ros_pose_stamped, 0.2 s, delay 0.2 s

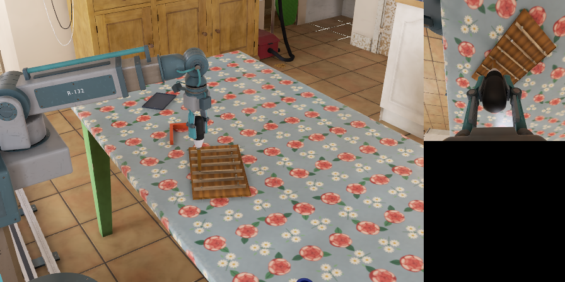R 536 -189 169, 0 0 -100, 97 26 0, 36. Base. Camera -124 -1386 914, 44 75 -50, 86 -52 -2
pose: {position: {x: 0.5355, y: -0.1887, z: 0.1694}, orientation: {x: 0.609, y: 0.793, z: 0.001, w: 0.002}}
gripper: {position: 0.0360}
base: {forward: 0.0000, left: 0.0000, turn_left: 0.000}

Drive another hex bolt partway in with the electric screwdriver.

pose: {position: {x: 0.5355, y: -0.1886, z: 0.1668}, orientation: {x: 0.609, y: 0.793, z: 0.003, w: 0.003}}
gripper: {position: 0.0203}
